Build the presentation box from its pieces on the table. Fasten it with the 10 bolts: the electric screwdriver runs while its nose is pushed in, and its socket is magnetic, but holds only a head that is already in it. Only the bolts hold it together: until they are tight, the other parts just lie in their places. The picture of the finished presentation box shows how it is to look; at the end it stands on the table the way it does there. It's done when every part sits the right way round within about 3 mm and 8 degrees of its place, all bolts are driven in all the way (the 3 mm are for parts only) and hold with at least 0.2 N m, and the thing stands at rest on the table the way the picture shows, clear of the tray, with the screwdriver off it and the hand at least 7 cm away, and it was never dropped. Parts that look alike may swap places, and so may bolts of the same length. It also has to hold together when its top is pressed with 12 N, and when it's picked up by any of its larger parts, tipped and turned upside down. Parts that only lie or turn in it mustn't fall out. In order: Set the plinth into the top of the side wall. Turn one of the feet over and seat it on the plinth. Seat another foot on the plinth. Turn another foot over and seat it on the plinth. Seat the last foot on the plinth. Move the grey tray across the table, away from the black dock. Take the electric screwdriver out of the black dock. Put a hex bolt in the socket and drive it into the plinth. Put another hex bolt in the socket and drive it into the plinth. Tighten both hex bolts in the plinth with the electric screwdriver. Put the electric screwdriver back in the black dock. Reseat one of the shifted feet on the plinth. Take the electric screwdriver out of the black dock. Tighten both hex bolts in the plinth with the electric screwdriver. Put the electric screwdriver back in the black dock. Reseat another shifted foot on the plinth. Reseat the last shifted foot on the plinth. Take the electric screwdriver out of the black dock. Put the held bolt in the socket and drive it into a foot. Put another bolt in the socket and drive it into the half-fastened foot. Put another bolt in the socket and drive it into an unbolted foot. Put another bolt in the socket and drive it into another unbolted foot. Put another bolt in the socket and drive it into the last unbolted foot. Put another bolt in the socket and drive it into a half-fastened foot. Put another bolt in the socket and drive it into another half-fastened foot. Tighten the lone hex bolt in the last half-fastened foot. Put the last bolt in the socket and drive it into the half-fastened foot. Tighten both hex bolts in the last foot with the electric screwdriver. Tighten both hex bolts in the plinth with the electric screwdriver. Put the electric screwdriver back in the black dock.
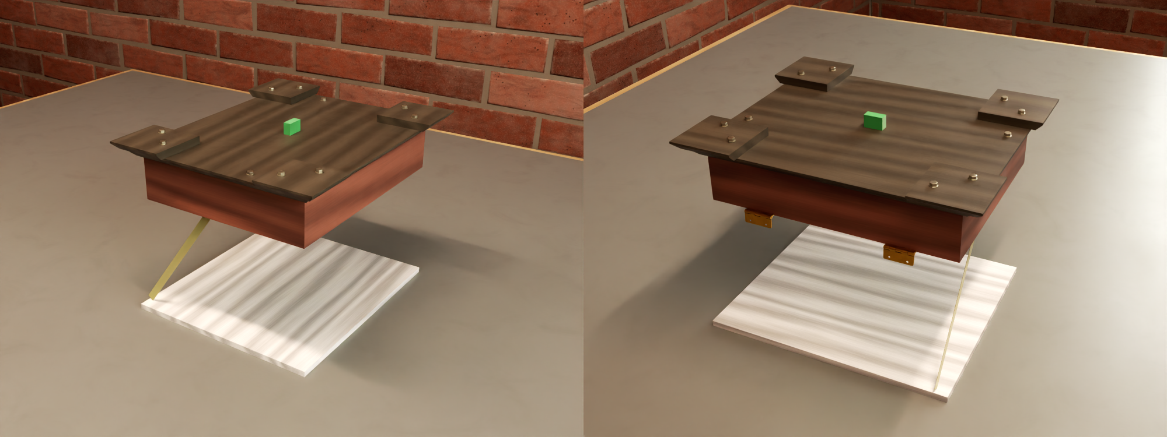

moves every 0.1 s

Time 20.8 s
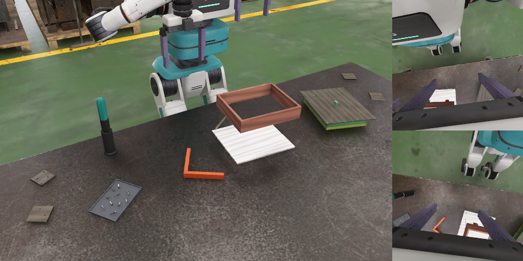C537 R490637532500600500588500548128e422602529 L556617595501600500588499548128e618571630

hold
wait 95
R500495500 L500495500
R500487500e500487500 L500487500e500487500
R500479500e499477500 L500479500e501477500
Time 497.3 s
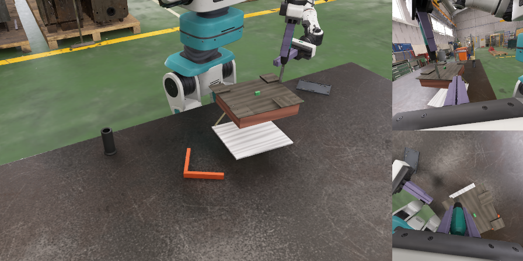C537 R576627529492600502476500403027e507558519 L578650559427514433433500574002e630627678

R500501500
R500501500500502500500
R500501500500508500500e500496501
R500500501499512500500
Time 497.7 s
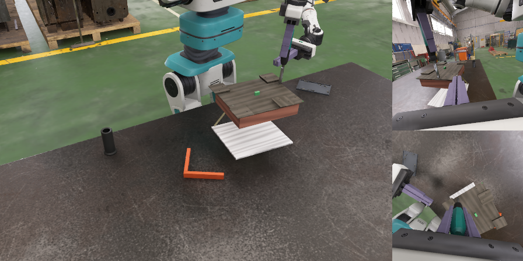C537 R576627529493600503468500405027e507558519 L578650559427514433433500574002e630627678

R500500501499513500500
R500500500500513500500
R500500499500514500500
R500501499500514500500
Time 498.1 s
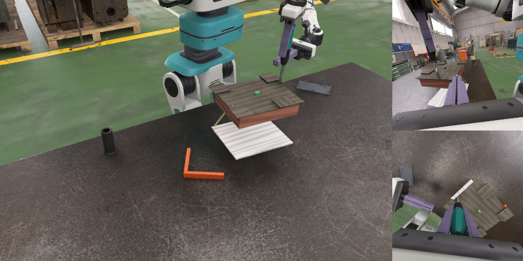C537 R576627529493600504449500414027e506557519 L578650559427514433433500574002e630627678

R501501500500513500500
R500501501500513500500
R499501501499514500500
R499501501500514500500
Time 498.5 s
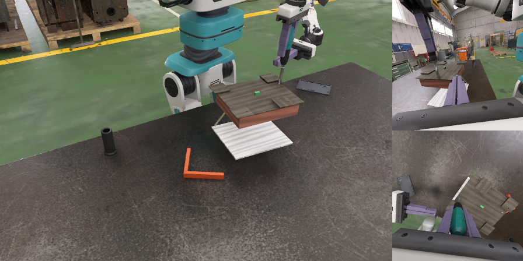C537 R576627530495600505432500427027e505556519 L578650559427514433433500574002e630627678

R499501500500513500500
R499501498500513500500
R500501499500513500500
R501502500500514501500
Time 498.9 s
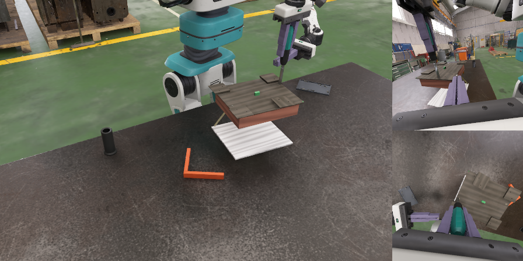C537 R576627529496600506419501442027e504555519 L578650559427514433433500574002e630627678

R500502501500516501500
R499501501500514501500
R499501500500507501500
hold
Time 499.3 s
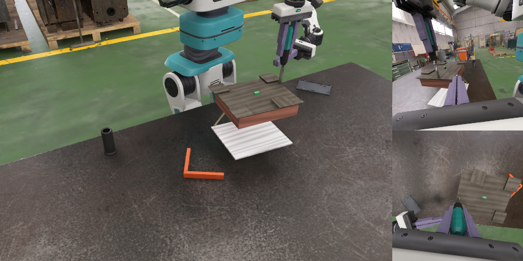C537 R576627530497600506410500456027e504555519 L578650559427514433433500574002e630627678

hold
hold
hold
R499500501
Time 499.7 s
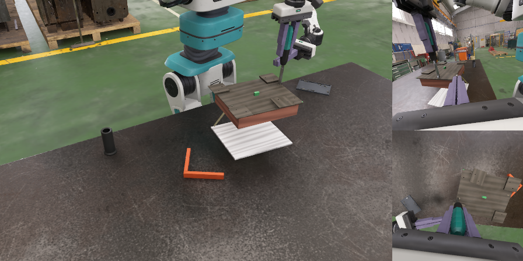C537 R576627530497600506410500456027e504555519 L578650559427514433433500574002e630627678

R499498501
R499497500501496500500
R498496500500490499500
R497497500499478499500e499499501
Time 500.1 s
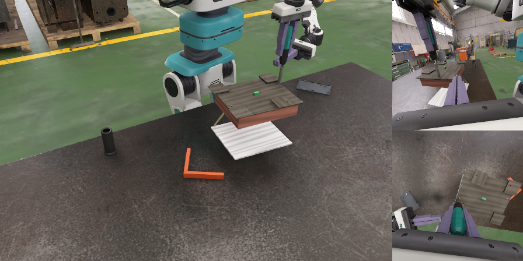C537 R575626530497600506416500445027e503555519 L578650559427514433433500574002e630627678

R497498501499467500500
R496499501500461501500
R496499500500460500500
R497499500501467500500
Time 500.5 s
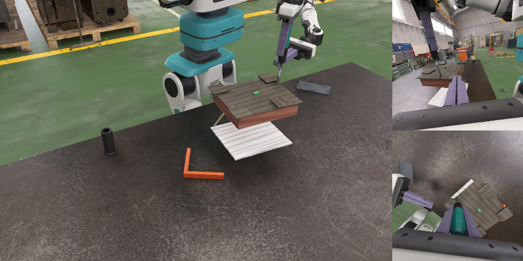C537 R574626530494600503460500409027e504556519 L578650559427514433433500574002e630627678

R498499499501476501500
R499500499500486500500
hold
R500499501500499500500
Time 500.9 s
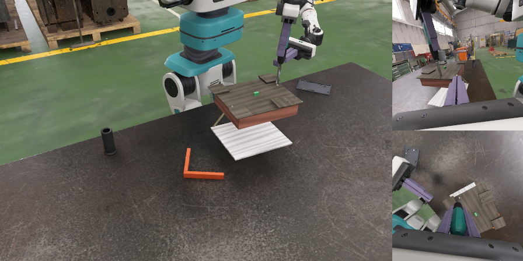C537 R573626529493600502476500403027e504558518 L578650559427514433433500574002e630627678

hold
R500499500
hold
hold
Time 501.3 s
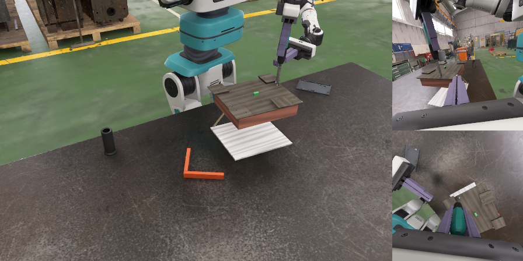C537 R573626529492600502476500403027e504558518 L578650559427514433433500574002e630627678

hold
hold
hold
hold
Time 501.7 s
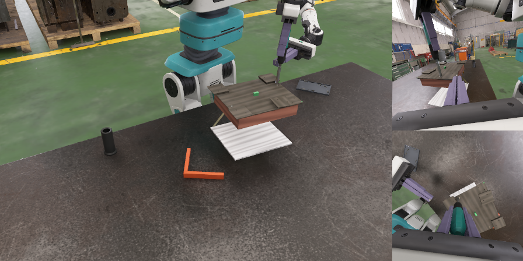C537 R573626529492600502476500403027e504558518 L578650559427514433433500574002e630627678

R500499499
R500499495
R500499494
R500500496
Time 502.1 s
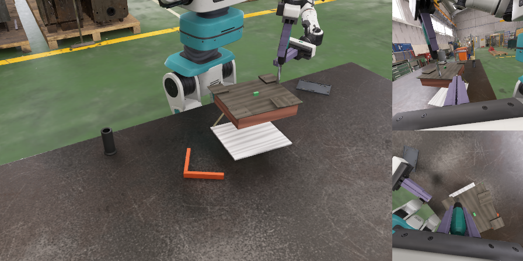C537 R573626528492600502476500403027e504558518 L578650559427514433433500574002e630627678

R500501499
R500502500
R500502500500503500500
R499501500500508500500
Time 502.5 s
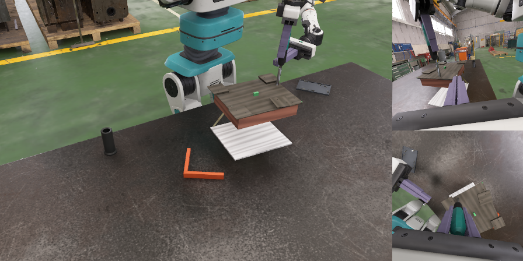C537 R573627527493600502473500404027e504558518 L578650559427514433433500574002e630627678

R499500500500512500500
R499500499500513500500e499495501
R500500499500514500500
R501500500500514500500
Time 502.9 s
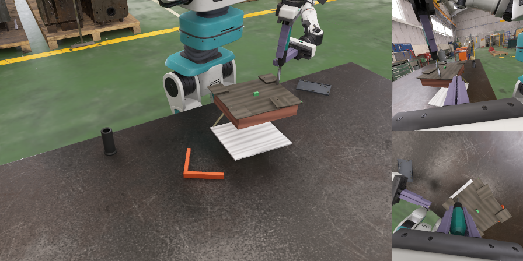C537 R573627527493600504454500411027e503557518 L578650559427514433433500574002e630627678

R500500501500513500500
R499500500500513500500
R498500499500513500500
R499500498500514500500
